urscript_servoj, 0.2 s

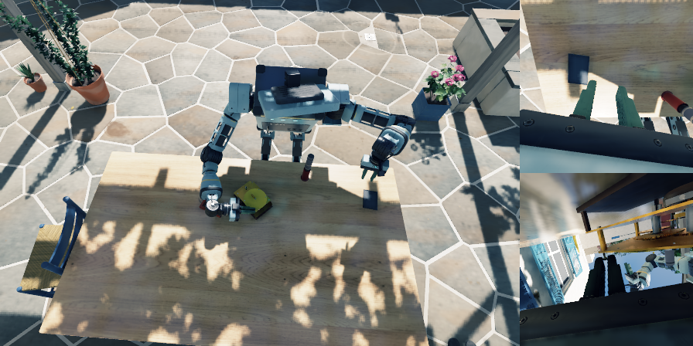R joints 72 29 -34 64 -62 84 -86, 573 -142 842, -12 97 -23, -99 -12 1, 6. L joints 120 74 -65 115 96 -107 -152, 441 394 1039, 15 0 -99, -23 -97 -3, 30. Torso joints 375. Base. Camera 1125 -66 2187, -50 -4 -86, -8 100 0
servoj([1.2526, 0.4987, -0.5980, 1.1230, -1.0837, 1.4635, -1.4945]) # right
rq_move(241) # right
servoj([2.1005, 1.2961, -1.1381, 2.0056, 1.6724, -1.8659, -2.6516]) # left
rq_move(185) # left
set_torso([0.375])
set_base([0.000, 0.000, 0.0000])

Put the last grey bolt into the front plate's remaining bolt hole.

servoj([1.2534, 0.4982, -0.5983, 1.1211, -1.0833, 1.4649, -1.4948]) # right
rq_move(255) # right
